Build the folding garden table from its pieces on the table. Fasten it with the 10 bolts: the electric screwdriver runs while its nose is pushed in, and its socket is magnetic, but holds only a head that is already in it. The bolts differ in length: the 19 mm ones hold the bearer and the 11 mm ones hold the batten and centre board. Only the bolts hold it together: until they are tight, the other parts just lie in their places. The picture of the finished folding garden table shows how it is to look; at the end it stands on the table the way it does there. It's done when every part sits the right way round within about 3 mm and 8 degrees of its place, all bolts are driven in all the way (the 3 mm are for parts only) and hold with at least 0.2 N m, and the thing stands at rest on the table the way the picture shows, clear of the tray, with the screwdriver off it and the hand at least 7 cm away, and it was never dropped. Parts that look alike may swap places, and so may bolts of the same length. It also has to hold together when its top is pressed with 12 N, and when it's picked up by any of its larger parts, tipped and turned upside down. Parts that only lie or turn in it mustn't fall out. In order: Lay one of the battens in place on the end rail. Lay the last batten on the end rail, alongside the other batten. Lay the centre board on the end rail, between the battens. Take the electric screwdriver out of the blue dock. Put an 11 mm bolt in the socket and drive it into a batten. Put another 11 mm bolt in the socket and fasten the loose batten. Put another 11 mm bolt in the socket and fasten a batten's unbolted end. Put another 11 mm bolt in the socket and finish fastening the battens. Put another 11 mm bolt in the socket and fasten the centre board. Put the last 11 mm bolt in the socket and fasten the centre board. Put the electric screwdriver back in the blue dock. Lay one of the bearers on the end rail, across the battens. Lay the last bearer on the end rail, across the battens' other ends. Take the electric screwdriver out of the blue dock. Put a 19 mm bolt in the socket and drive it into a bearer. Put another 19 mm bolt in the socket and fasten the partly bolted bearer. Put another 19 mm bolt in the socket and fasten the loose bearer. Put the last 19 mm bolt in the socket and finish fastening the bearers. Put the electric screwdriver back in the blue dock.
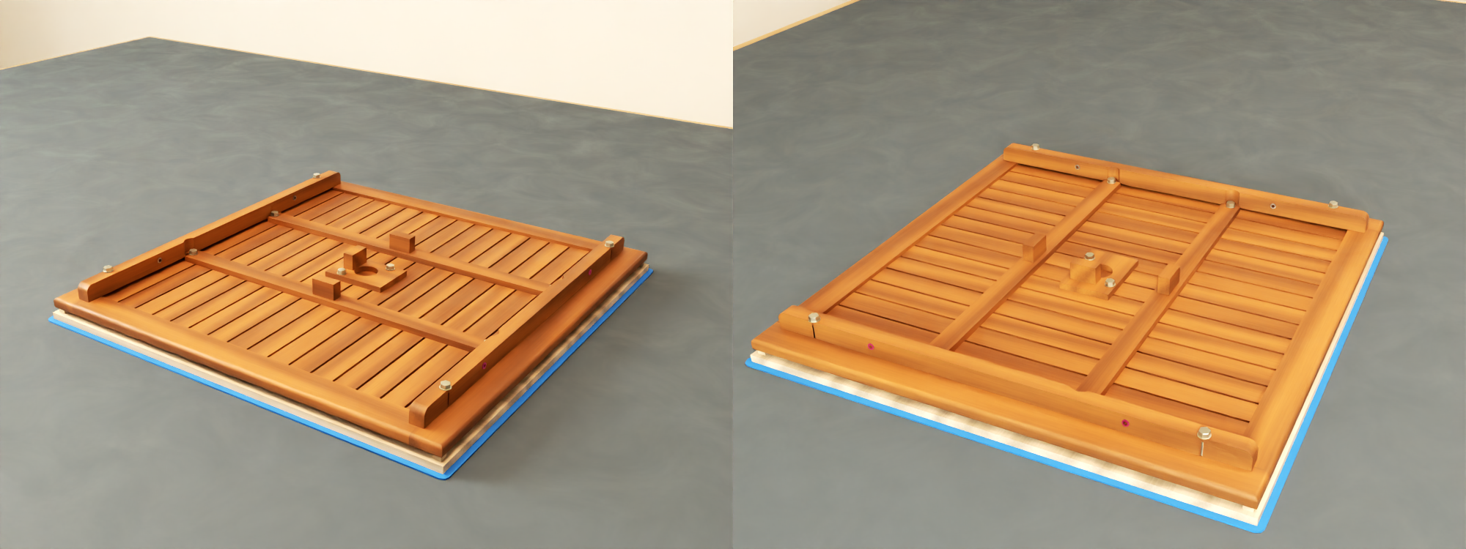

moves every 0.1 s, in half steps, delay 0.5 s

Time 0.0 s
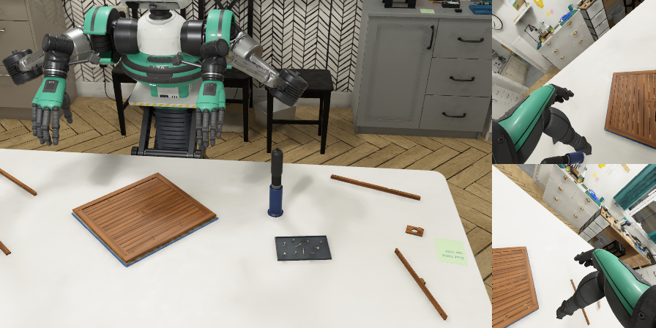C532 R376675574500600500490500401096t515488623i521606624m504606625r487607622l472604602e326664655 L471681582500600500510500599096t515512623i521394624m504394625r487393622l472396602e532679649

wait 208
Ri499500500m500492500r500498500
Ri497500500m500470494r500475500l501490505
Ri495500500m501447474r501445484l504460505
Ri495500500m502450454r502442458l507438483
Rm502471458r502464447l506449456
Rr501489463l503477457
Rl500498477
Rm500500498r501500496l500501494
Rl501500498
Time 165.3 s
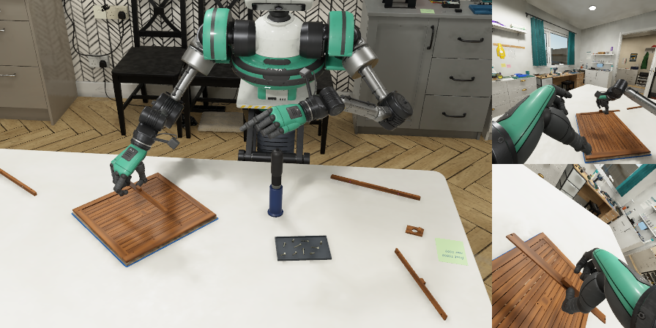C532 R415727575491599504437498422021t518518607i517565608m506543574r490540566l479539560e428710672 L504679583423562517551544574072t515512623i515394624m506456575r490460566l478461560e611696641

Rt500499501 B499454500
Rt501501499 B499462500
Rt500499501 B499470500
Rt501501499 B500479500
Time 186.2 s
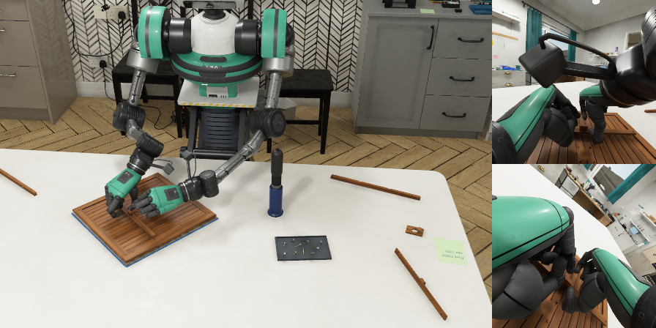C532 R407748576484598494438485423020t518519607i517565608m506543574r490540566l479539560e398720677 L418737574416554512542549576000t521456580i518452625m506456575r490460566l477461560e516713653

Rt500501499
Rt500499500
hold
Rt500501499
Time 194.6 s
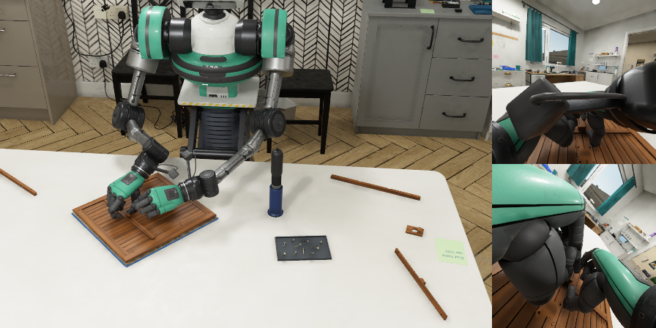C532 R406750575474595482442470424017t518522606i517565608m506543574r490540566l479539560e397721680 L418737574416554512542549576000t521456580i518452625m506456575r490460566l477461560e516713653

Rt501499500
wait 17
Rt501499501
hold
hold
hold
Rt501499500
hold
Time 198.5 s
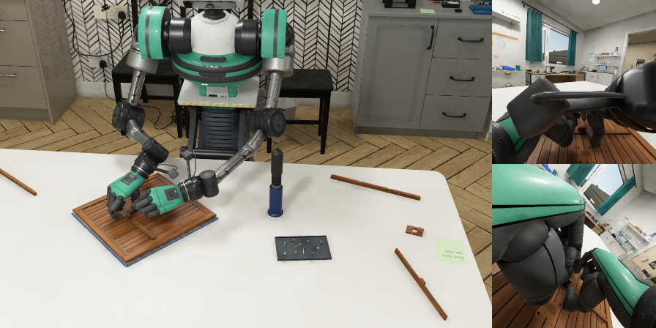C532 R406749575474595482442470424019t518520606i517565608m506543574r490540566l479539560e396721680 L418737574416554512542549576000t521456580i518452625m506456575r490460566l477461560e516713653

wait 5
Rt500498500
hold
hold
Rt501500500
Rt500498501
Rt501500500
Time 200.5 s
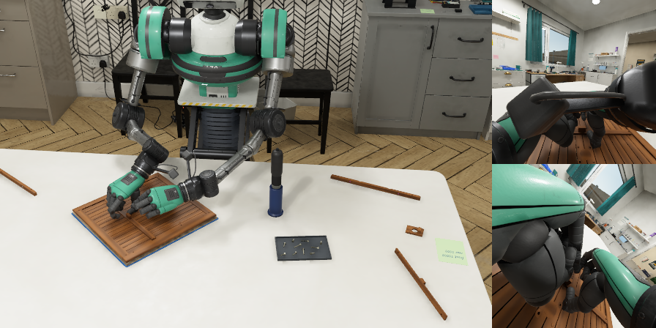C532 R406749575474595482442470424020t518519606i517565608m506543574r490540566l479539560e397721680 L418737574416554512542549576000t521456580i518452625m506456575r490460566l477461560e516713653

Rt501498500
Rt501499500
hold
Rt501500500
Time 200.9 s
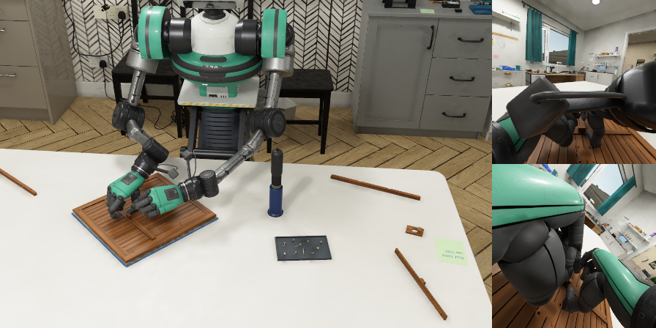C532 R406749575474595482442470424020t518519607i517565608m506543574r490540566l479539560e397721680 L418737574416554512542549576000t521456580i518452625m506456575r490460566l477461560e516713653

Rt500498501
Rt501500500
Rt500499501
hold
Rt500499500
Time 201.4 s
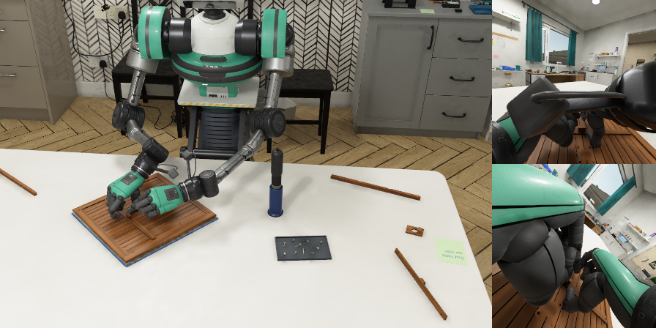C532 R406749575474595482442470424020t518519607i517565608m506543574r490540566l479539560e397721680 L418737574416554512542549576000t521456580i518452625m506456575r490460566l477461560e516713653

hold
hold
Rt500499500
Rt501500500
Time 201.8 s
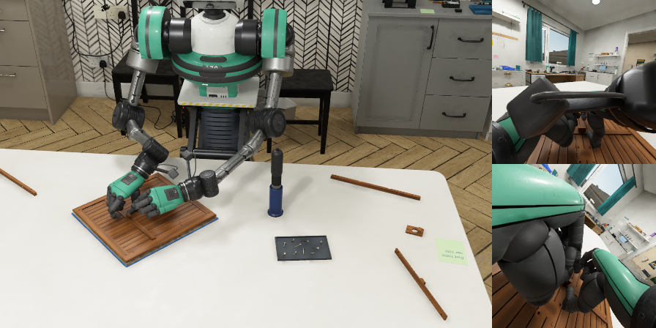C532 R406749575474595482442470424020t518519607i517565608m506543574r490540566l479539560e397721680 L418737574416554512542549576000t521456580i518452625m506456575r490460566l477461560e516713653

Rt500499501
Rt501500500
Rt500499500
hold
hold
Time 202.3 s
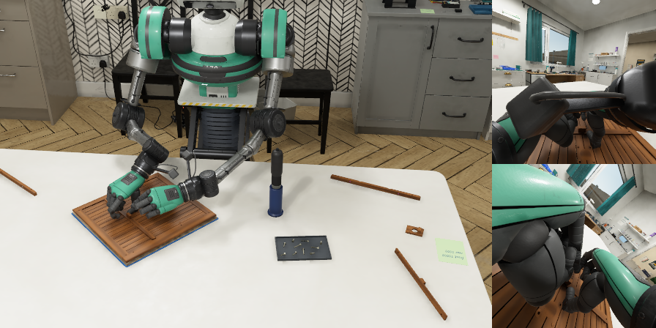C532 R406749575474595482442470424020t518519607i517565608m506543574r490540566l479539560e397721680 L418737574416554512542549576000t521456580i518452625m506456575r490460566l477461560e516713653

Rt501500500
Rt500499501
Rt501500500
Rt500499500
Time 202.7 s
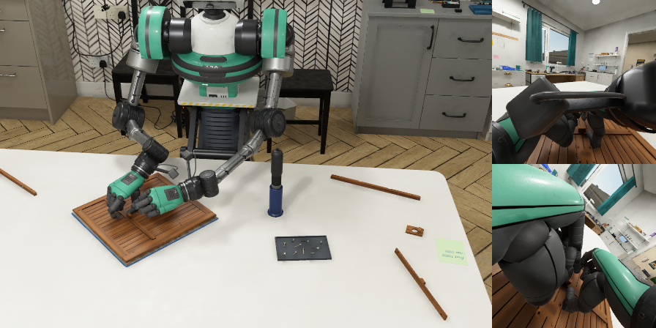C532 R406749575474595482442470424020t518519607i517565608m506543574r490540566l479539560e397721680 L418737574416554512542549576000t521456580i518452625m506456575r490460566l477461560e516713653

hold
hold
hold
Rt501500500
Rt500499501
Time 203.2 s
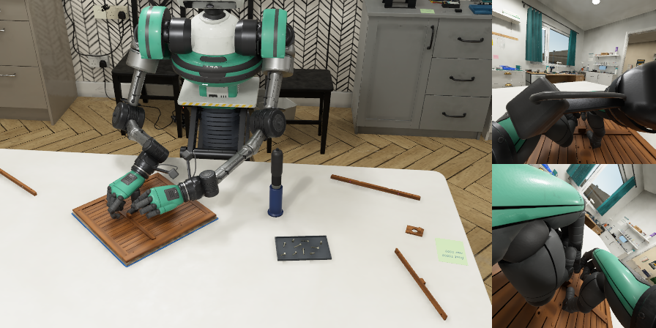C532 R406749575474595482442470424020t518519607i517565608m506543574r490540566l479539560e397721680 L418737574416554512542549576000t521456580i518452625m506456575r490460566l477461560e516713653

Rt500500499
Rt500499500
Rt501499500
Rt502498501
hold
Rt501500500
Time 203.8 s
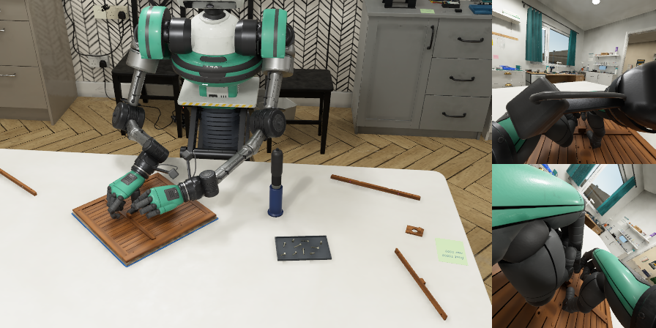C532 R406749575474595482442470424020t518519607i517565608m506543574r490540566l479539560e397721680 L418737574416554512542549576000t521456580i518452625m506456575r490460566l477461560e516713653

Rt500498501
Rt501500499
Rt500499500
Rt501500499
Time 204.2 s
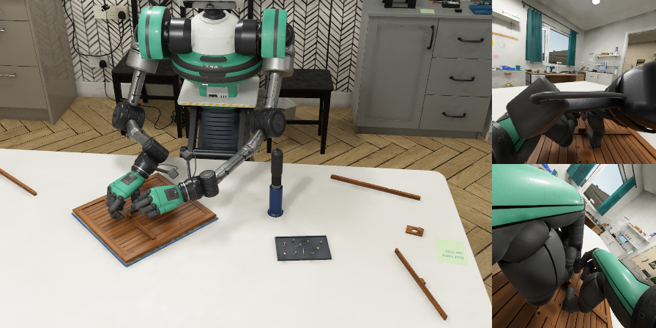C532 R406749575474595482442470424020t518519607i517565608m506543574r490540566l479539560e397721680 L418737574416554512542549576000t521456580i518452625m506456575r490460566l477461560e516713653

Rt501498501
R500500500t501500500
R500496500501500498500t501498501
R502494501502500497500t501500500
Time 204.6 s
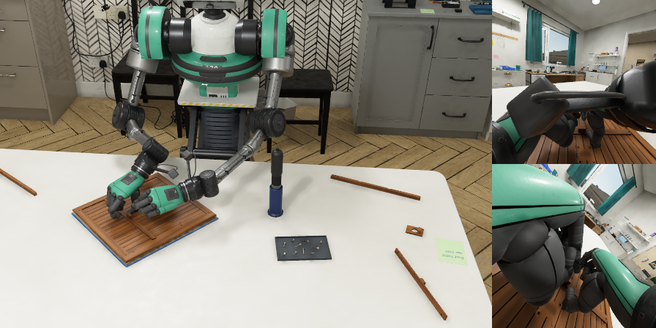C532 R406749575474595482442470424020t518519607i517565608m506543574r490540566l479539560e397721680 L418737574416554512542549576000t521456580i518452625m506456575r490460566l477461560e516713653

R502494501505500492500t500499501
R499496502511502486500t500501499
R497498501514502483500t499499500
R500500500515502484500t500501499
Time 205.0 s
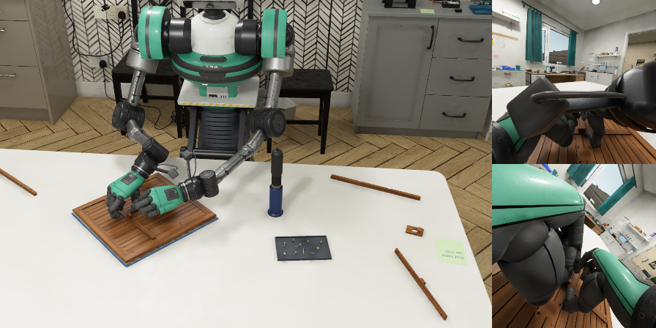C532 R406749575474595482442470424020t518519607i517565608m506543574r490540566l479539560e397721680 L418737574416554512542549576000t521456580i518452625m506456575r490460566l477461560e516713653

R502502501515502484500t499499501
R502502501515502484500t500501499
R500500500511502486500t499499500
R500500500509502489500t500501499
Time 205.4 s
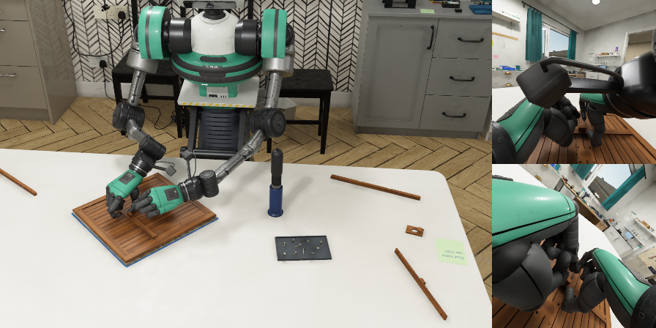C532 R407749576481597488440479423020t519519607i517565608m506543574r490540566l479539560e397721679 L418737574416554512542549576000t521456580i518452625m506456575r490460566l477461560e516713653

R500500500t500499501
Rt500501500
Rt500499501
Rt500501499
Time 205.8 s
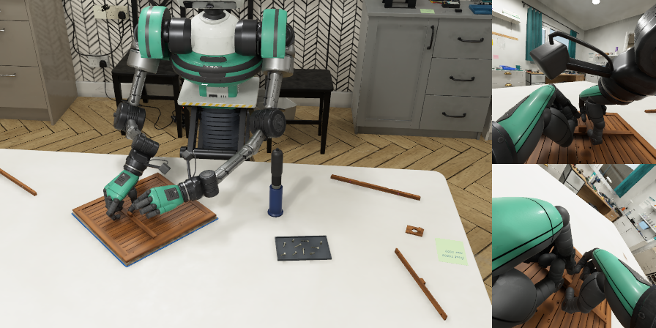C532 R407749576491600497438492422020t518519607i517565608m506543574r490540566l479539560e398720676 L418737574416554512542549576000t521456580i518452625m506456575r490460566l477461560e516713653

hold
Rt499499500
hold
Rt500501500
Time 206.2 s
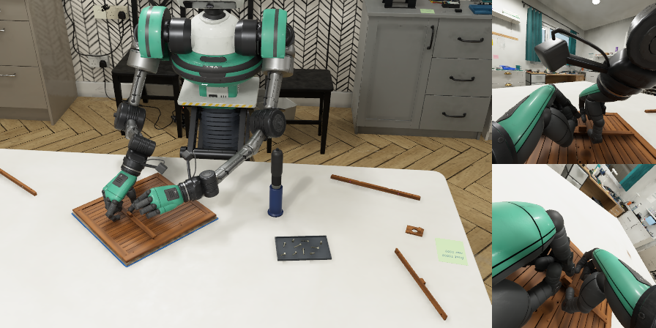C532 R407750576496600501437498423020t518519607i517565608m506543574r490540566l479539560e399719675 L418737574416554512542549576000t521456580i518452625m506456575r490460566l477461560e516713653

Rt500499501
Rt500501499
Rt500499500
Rt500499500
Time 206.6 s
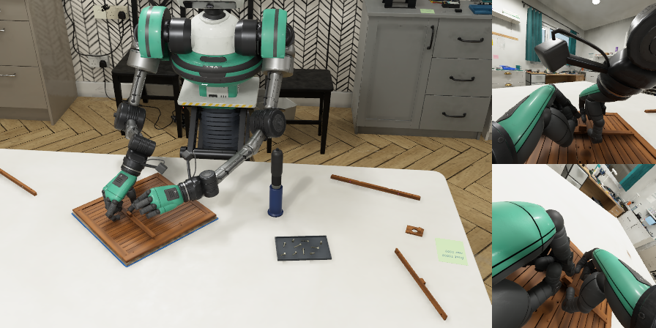C532 R407750576495600501437498423020t518519607i517565608m506543574r490540566l479539560e399719675 L418737574416554512542549576000t521456580i518452625m506456575r490460566l477461560e516713653

Rt501501500
Rt500499501
Rt501501499
Rt500499500
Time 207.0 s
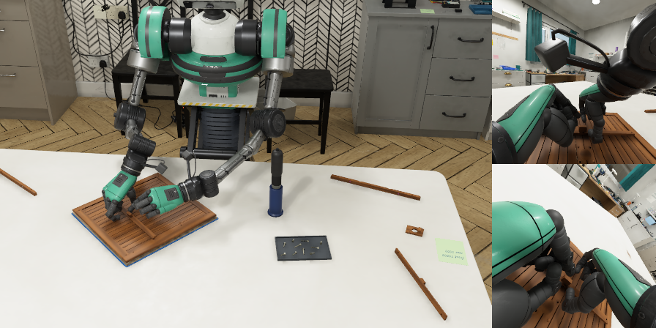C532 R407750576495600501437498423020t518519607i517565608m506543574r490540566l479539560e399719675 L418737574416554512542549576000t521456580i518452625m506456575r490460566l477461560e516713653

Rt500501499
Rt500499501
Rt500501500
Rt500499501
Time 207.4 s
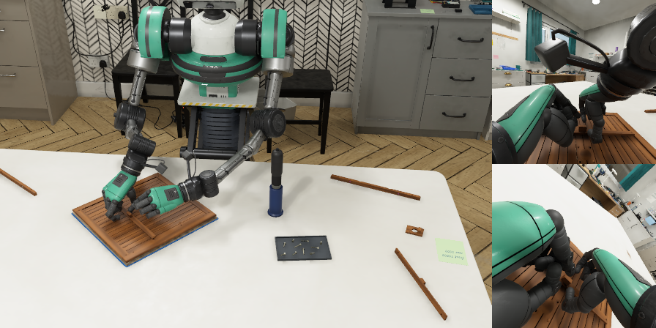C532 R407750576495600501437498423021t518518607i517565608m506543574r490540566l479539560e399719675 L418737574416554512542549576000t521456580i518452625m506456575r490460566l477461560e516713653

Rt500501499
Rt500499500
Rt500501499
Rt499499501
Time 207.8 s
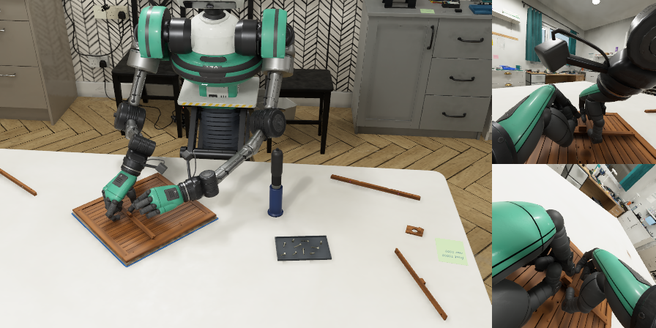C532 R407750576495600501437498423021t518518607i517565608m506543574r490540566l479539560e399719675 L418737574416554512542549576000t521456580i518452625m506456575r490460566l477461560e516713653

Rt500501499
Rt499499500
Rt500501499
Rt500499501
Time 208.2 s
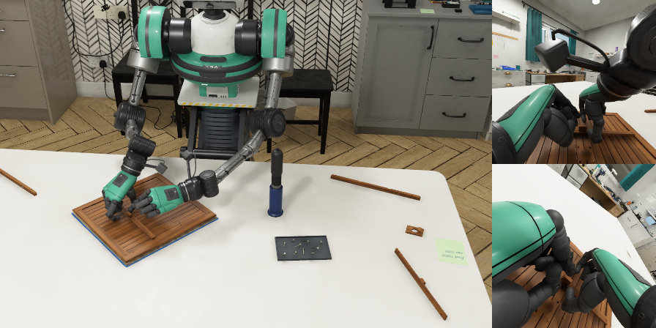C532 R407750576495600501437498423021t518519607i517565608m506543574r490540566l479539560e399719675 L418737574416554512542549576000t521456580i518452625m506456575r490460566l477461560e516713653

Rt501501500
Rt500499501
Rt500501499
Rt500499500
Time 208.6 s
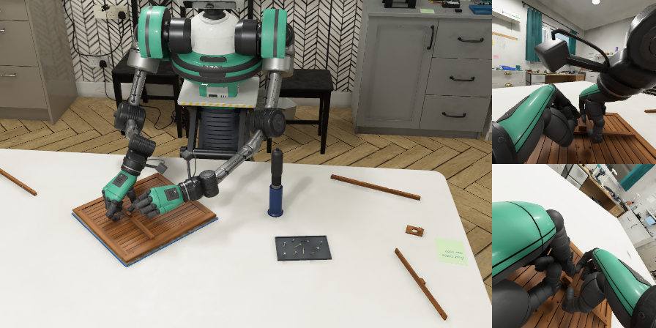C532 R407750576495600501437498423020t518519607i517565608m506543574r490540566l479539560e399719675 L418737574416554512542549576000t521456580i518452625m506456575r490460566l477461560e516713653

hold
Rt500501500
Rt500499501
Rt500501499
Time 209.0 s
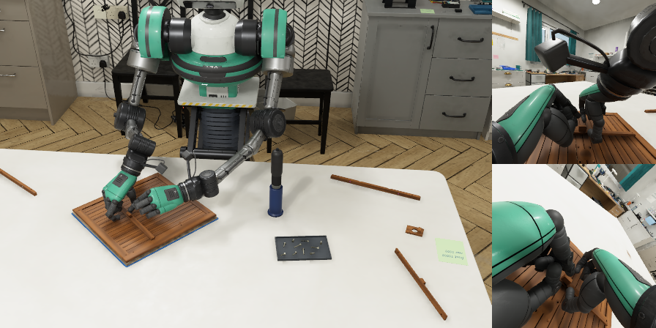C532 R407750576495600501437498423020t518519607i517565608m506543574r490540566l479539560e399719675 L418737574416554512542549576000t521456580i518452625m506456575r490460566l477461560e516713653

Rt499499500
hold
Rt500501500
Rt500499501
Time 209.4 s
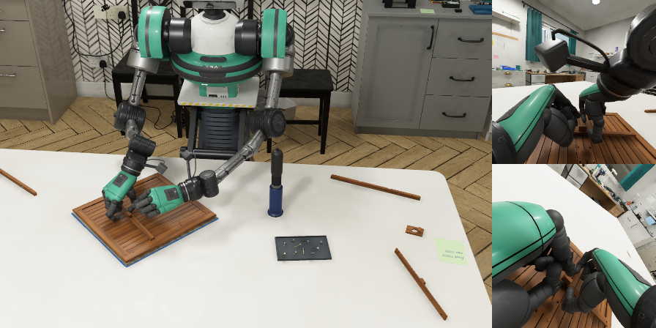C532 R407750576495600501437498423020t518519607i517565608m506543574r490540566l479539560e399719675 L418737574416554512542549576000t521456580i518452625m506456575r490460566l477461560e516713653

Rt501501499
hold
Rt500499500
Rt500501500
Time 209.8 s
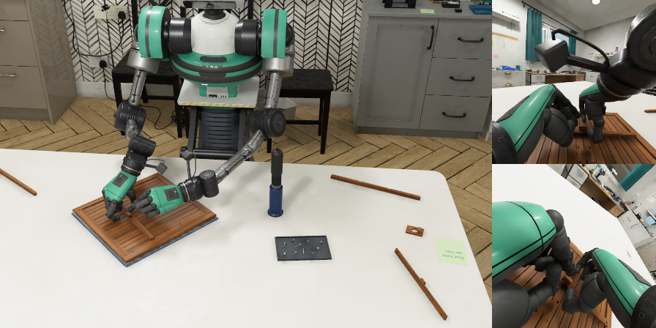C532 R407750576495600501437498423021t517518607i517565608m506543574r490540566l479539560e399719675 L418737574416554512542549576000t521456580i518452625m506456575r490460566l477461560e516713653

R498502499498500499500
Rt500499501
R497504501t500499500
R498502499
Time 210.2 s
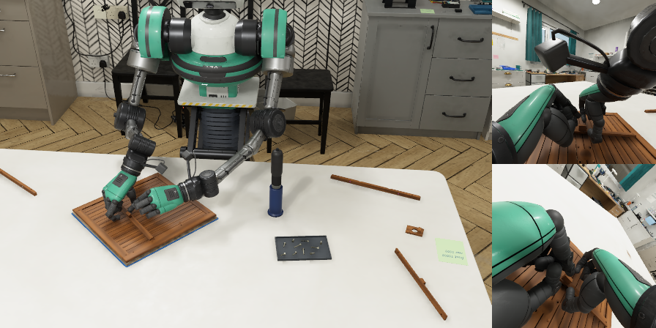C532 R407750576495600501437498423020t518519606i517565608m506543574r490540566l479539560e399719675 L418737574416554512542549576000t521456580i518452625m506456575r490460566l477461560e516713653

R498502499t500501499
Rt500499501
R500502500t500501500
Rt500499501
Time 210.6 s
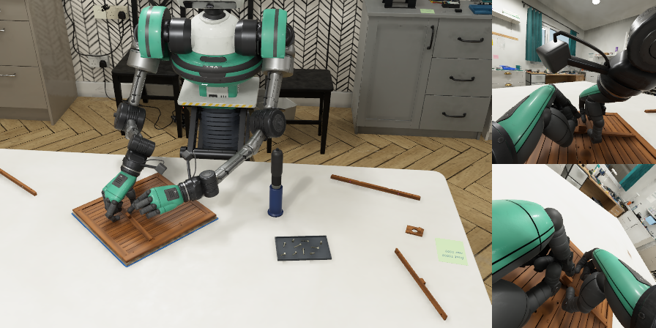C532 R407750576496600501437498423019t518520607i517565608m506543574r490540566l479539560e399719675 L418737574416554512542549576000t521456580i518452625m506456575r490460566l477461560e516713653

R503502499t499507499
Rt499509499
hold
R499500502t500506499
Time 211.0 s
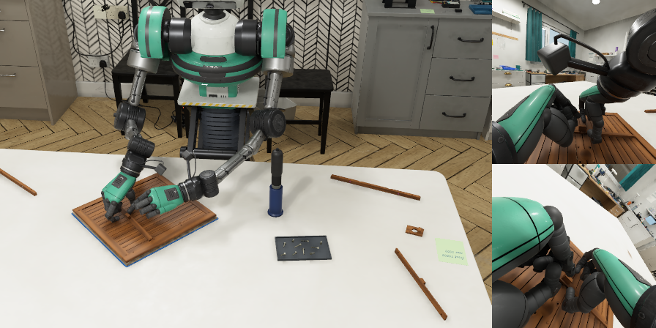C532 R407750576496600500437498423020t518519607i517565608m506543574r490540566l479539560e399719675 L418737574416554512542549576000t521456580i518452625m506456575r490460566l477461560e516713653

hold
R497500501
Rt500501499
R498500499
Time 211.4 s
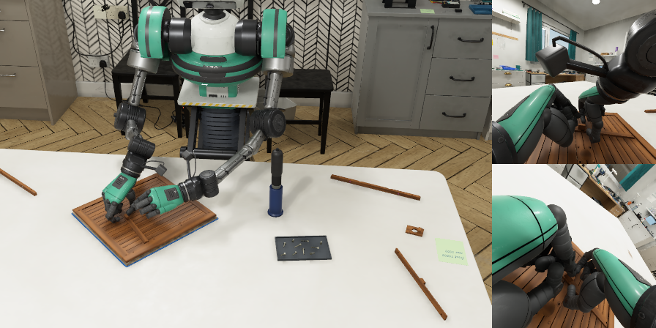C532 R407751576496600500437498423013t517526606i517565608m506543574r490540566l479539560e399719675 L418737574416554512542549576000t521456580i518452625m506456575r490460566l477461560e516713653

hold
R501500498t501499501
R503500499
hold
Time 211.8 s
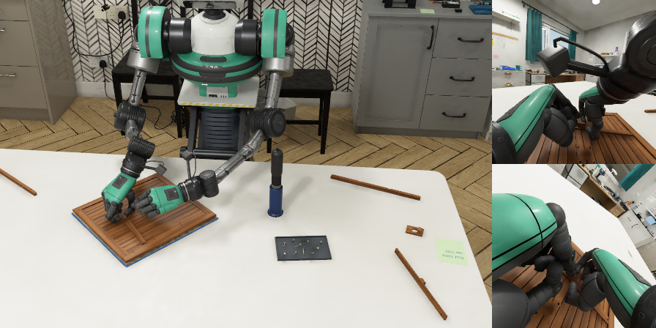C532 R407751576496600500437498423009t517530606i517565608m506543574r490540566l479539560e399719675 L418737574416554512542549576000t521456580i518452625m506456575r490460566l477461560e516713653

R501500503t500499501
hold
hold
R499500502t499499500
